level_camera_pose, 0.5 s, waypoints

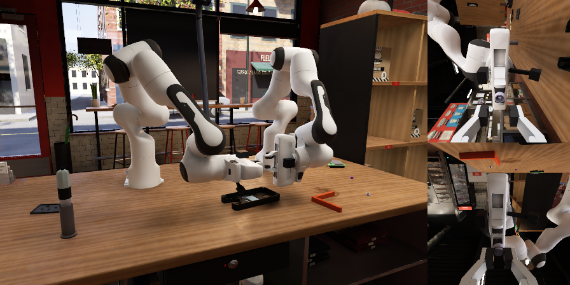R 160 271 1024, 93 0 38, -38 0 93, 12. L 202 269 1039, -93 0 -37, 0 100 0, 26. Camera 451, 0 18 98, 100 0 0
R540568506593500538462500593012 L551567510407500463500600500026

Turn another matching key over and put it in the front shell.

R540568506593500538462500593009 L546568508
